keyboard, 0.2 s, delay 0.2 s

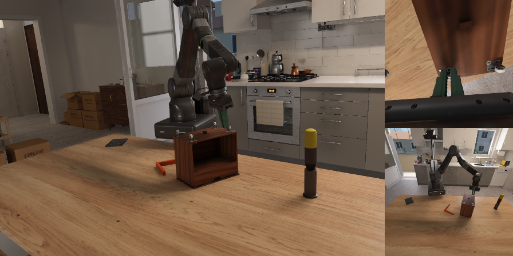R 110 290 1249, 16 98 8, -43 0 90, 6. Base. Camera 503, -2 23 97, 100 7 0

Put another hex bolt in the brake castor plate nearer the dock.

> f2 x6
